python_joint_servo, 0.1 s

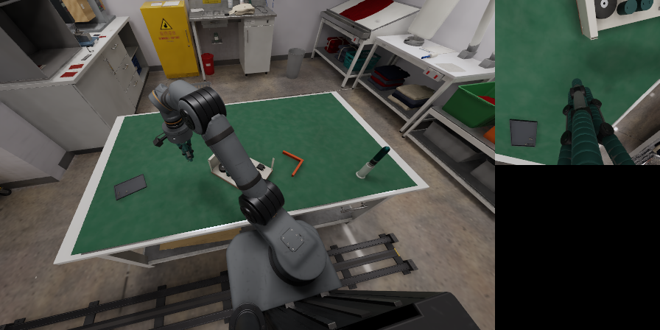R joints -27 -7 37 77 -22 77 28, 554 308 172, -1 0 -100, -28 -96 0, 9. Torso joints 707. Base. Camera 11 151 773, 58 -13 -80, -22 -98 0
arm.servo_j([-0.464, -0.127, 0.652, 1.347, -0.381, 1.352, 0.487])
arm.gripper.move(0.009)
torso.move(0.707)
base.move(0.000, 0.000, 0.000)

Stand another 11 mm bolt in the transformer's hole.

arm.servo_j([-0.466, -0.128, 0.649, 1.350, -0.383, 1.351, 0.491])
arm.gripper.move(0.006)
base.move(-0.001, -0.050, 0.000)
